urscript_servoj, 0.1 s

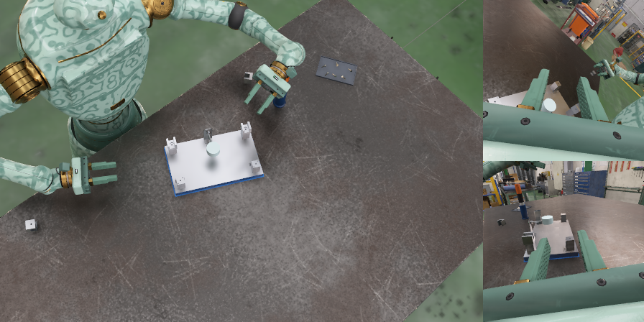R joints -17 55 -4 130 143 -29 84, 381 -171 172, 51 86 -3, 85 -50 17, 40. L joints 43 55 -14 90 -78 89 -66, 530 276 292, 23 -95 -23, -87 -30 39, 41. Torso joints 274. Base. Camera 1123 -408 1795, -29 32 -90, 66 75 6
servoj([-0.2977, 0.9539, -0.0770, 2.2754, 2.5021, -0.5004, 1.4629]) # right
rq_move(163) # right
servoj([0.7476, 0.9521, -0.2477, 1.5743, -1.3693, 1.5513, -1.1522]) # left
rq_move(161) # left
set_torso([0.274])
set_base([0.000, 0.000, 0.0000])

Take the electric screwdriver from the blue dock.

servoj([-0.2971, 0.9534, -0.0770, 2.2747, 2.5029, -0.5018, 1.4629]) # right
servoj([0.7625, 0.9528, -0.2611, 1.5658, -1.3766, 1.5667, -1.1669]) # left
set_base([0.000, 0.000, -0.0001])
